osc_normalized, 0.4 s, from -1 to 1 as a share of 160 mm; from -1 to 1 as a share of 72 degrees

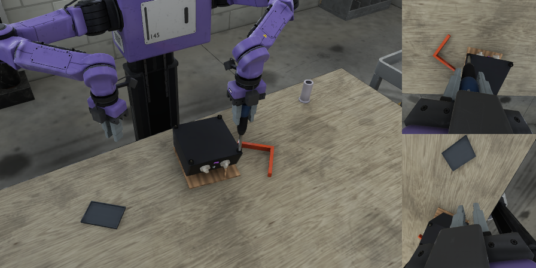R 431 -322 233, 0 1 -100, -86 -52 -1, 20. L 560 28 252, 0 0 -100, -15 -99 0, 34. Base. Camera 1193 -460 919, -64 35 -68, 48 88 1

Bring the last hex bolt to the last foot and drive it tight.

[0.000, 0.000, 0.000, 0.000, 0.000, 0.000, 0.58, 0.000, 0.000, -0.003, 0.000, 0.000, 0.000, 1.00, 0.000, 0.000, 0.000]
